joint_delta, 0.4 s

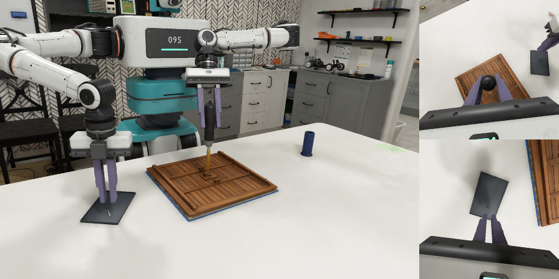R joints 88 60 -104 101 -94 75 -114, 452 -320 66, 0 0 -100, 42 91 0, 13. L joints 97 20 -93 122 -114 82 -95, 423 -12 205, 46 -17 -87, -35 -94 0, 34. Torso joints 350. Base. Camera 1107 -431 457, -80 49 -35, 51 86 3

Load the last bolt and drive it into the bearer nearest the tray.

R483487498482488486261500 L501500501500501501500466
